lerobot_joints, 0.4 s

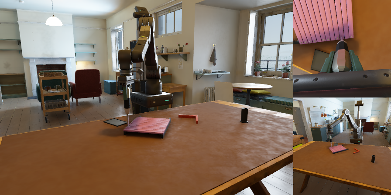R joints 42 47 69 0 63 -84, 450 -438 208, 0 0 -100, 67 -74 1, 33. Torso joints 490. Base. Camera 1463 -921 415, -84 51 -19, 52 85 -1
{"j1.pos": 41.8, "j2.pos": 47.2, "j3.pos": 69.5, "j4.pos": 0.3, "j5.pos": 63.2, "j6.pos": -83.7, "grip.pos": 30, "t1.pos": 490.2, "forward.pos": 0.0, "left.pos": 0.0, "turn_left.pos": 0.0}

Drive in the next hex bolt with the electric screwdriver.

{"j1.pos": 41.8, "j2.pos": 47.5, "j3.pos": 69.6, "j4.pos": 0.2, "j5.pos": 62.9, "j6.pos": -83.6, "grip.pos": 0, "t1.pos": 490.0, "forward.pos": 0.0, "left.pos": -0.1, "turn_left.pos": 0.0}
